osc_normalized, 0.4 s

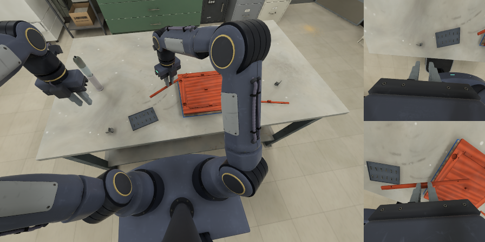R 527 -25 159, 0 0 -100, 52 -85 0, 17. L 373 291 281, -1 0 -100, 0 -100 0, 23. Base. Camera 35 -9 689, 45 -7 -89, -16 -99 0

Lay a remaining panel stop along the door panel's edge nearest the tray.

[0.067, -0.215, -0.070, -0.004, -0.012, 0.640, 1.00, 0.000, -0.002, 0.000, 0.000, 0.000, 0.000, 0.58, 0.000, 0.000, 0.000]
